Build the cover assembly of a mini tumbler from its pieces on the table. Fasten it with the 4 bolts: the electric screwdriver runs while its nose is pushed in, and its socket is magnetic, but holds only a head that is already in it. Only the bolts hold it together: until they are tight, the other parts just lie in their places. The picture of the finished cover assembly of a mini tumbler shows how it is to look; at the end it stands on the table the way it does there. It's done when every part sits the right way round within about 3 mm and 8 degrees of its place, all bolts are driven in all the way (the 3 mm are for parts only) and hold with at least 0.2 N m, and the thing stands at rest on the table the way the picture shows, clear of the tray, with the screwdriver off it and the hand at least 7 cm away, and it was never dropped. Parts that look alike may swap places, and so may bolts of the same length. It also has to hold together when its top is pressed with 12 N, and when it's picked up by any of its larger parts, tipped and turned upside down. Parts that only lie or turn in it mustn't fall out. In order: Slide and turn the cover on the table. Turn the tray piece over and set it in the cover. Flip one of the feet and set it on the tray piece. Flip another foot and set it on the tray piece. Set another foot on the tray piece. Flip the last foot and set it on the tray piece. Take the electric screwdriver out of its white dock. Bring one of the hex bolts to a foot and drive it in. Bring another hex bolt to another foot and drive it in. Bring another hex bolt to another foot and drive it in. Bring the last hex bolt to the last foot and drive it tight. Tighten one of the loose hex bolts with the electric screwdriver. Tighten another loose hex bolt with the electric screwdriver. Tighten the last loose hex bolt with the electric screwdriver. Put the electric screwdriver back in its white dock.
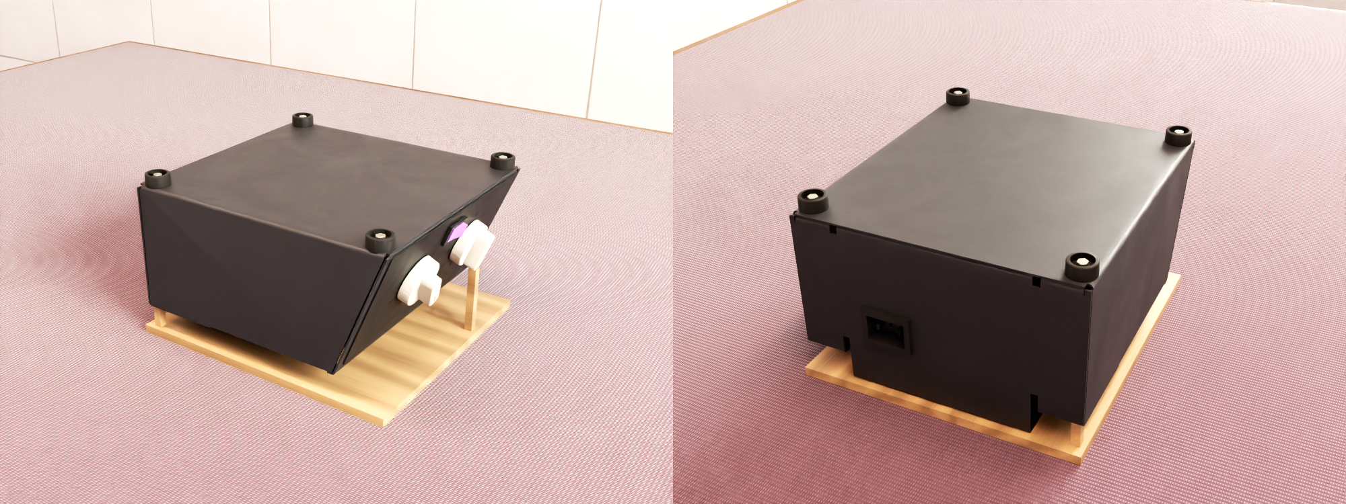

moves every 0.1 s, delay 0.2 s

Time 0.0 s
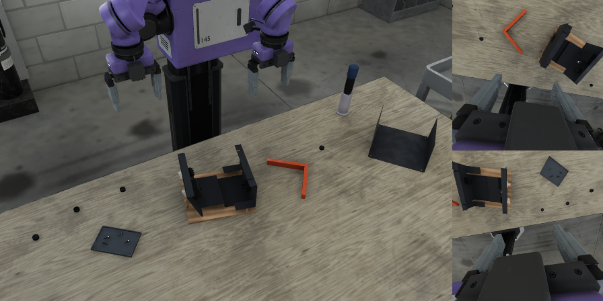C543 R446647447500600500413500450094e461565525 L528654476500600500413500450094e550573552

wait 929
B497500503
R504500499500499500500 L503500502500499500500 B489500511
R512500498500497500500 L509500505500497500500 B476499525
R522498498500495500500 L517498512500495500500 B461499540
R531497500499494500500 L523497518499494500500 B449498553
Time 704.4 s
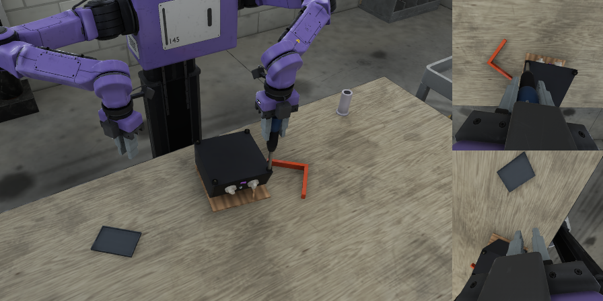C543 R438676433501600500413501550020e362623468 L530672447500600500406500466034e562612524

L499491500
L497486502
L490480505
L482480511
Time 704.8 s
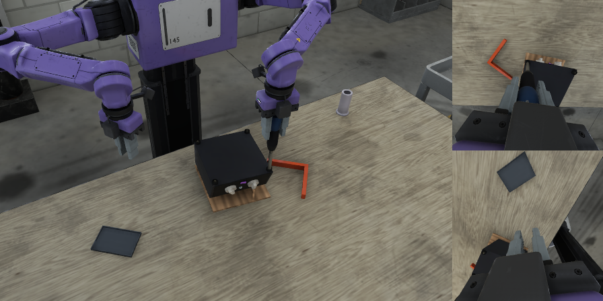C543 R438677432501600500413501550020e362623468 L530671447500600500406500466034e562611524

L470485517e498489501
L460491522
L452496526
L447498528e490488497
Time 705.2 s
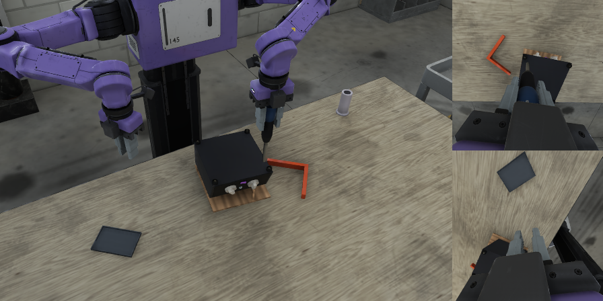C543 R438676433501600500413501550020e362623468 L525665449500600500406500466034e562607525

Re500504499 L444499530
L443498530
L444498530e481488493
L446498529
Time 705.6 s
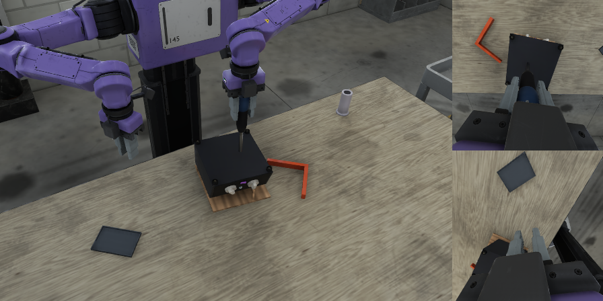C543 R438676432501600500413501550020e362623467 L507664458500600500406500466034e559603524

R500500500 L450498527
L457497524e479491494
L467498518
L478498513
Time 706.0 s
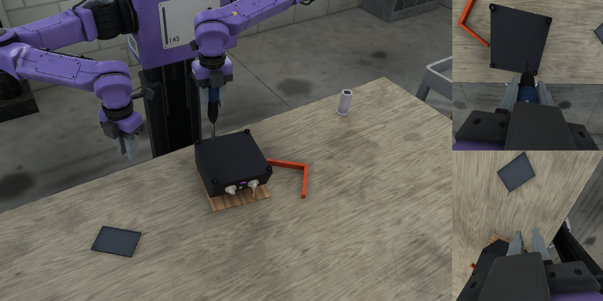C543 R438677432501600500413501550020e362624467 L488664468500600500406500466034e552598522

L489499507
L496499503
L499499501
hold
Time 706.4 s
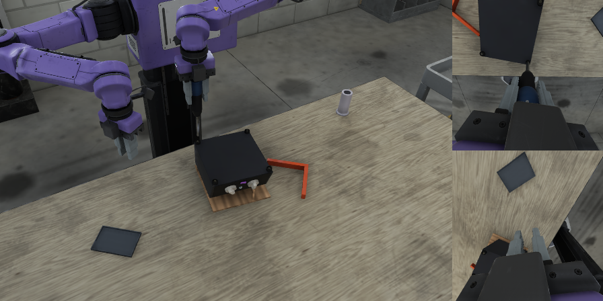C543 R438677432501600500413501550020e362624467 L479663473500600500406500466034e547597521

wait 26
L500500501
L500503501
L500506502
L500510502
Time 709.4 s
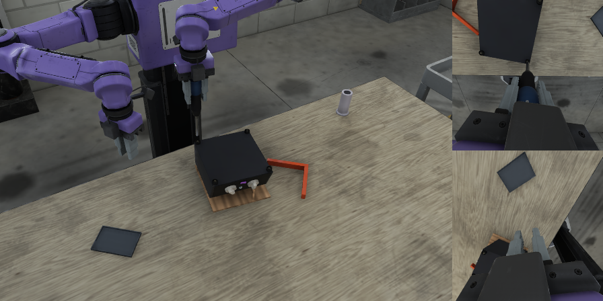C543 R438677432501600500413501550020e362624467 L478663473500600500406500466034e547597521

L500512502
L500512501
L499510501e500507496
L500506500
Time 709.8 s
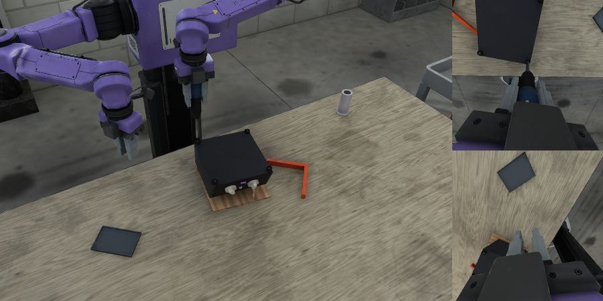C543 R438677432501600500413501550020e362624467 L478666474500600500406500466034e547598520

L500503500
L501502500
L501502500
L501501501
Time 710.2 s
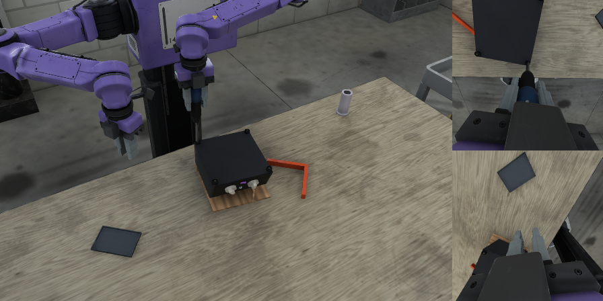C543 R438677432501600500413501550020e362624467 L478669474500600500406500466034e548600519

L501500501
hold
L500500501
L499500501
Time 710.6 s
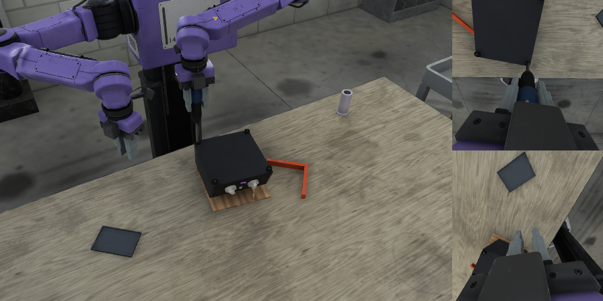C543 R438677432501600500413501550020e362624467 L479670474500600500406500466034e548600519

L498500501
L498502500
L499504499
L500505499
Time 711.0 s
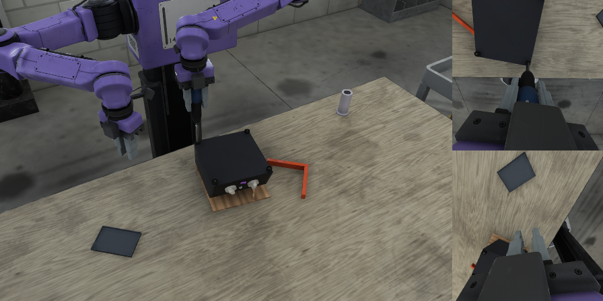C543 R438677432501600500413501550020e362624467 L478670474500600500406500466034e548600519

L501506499
hold
L501504500
hold
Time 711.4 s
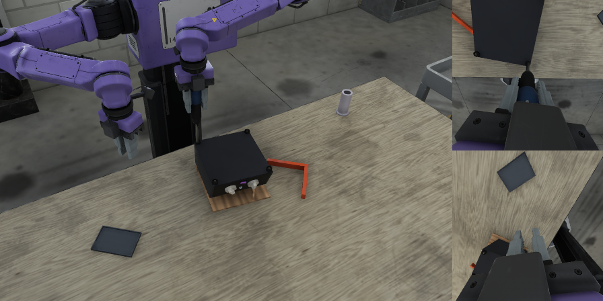C543 R438676433501600500413501550020e362624467 L478671474500600500406500466034e547600519

L500503501
hold
L499503500
hold
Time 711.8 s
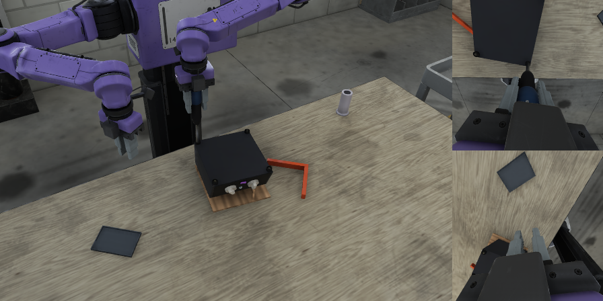C543 R438677433501600500413501550020e362624467 L478671474500600500406500466034e548600519

hold
L500504500
hold
hold
